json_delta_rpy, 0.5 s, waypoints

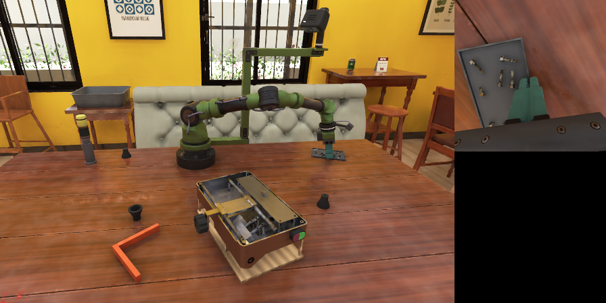R 44 593 19, 8 19 -98, 92 -39 0, 3. Camera 1075 -5 535, -90 12 -42, 13 99 1

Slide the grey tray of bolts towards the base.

{"arm": {"position": {"x": 27.5, "y": -36.1, "z": 0.6}, "rotation": {"roll": -0.1, "pitch": -0.1, "yaw": 0.0}, "grip": 0.00}}
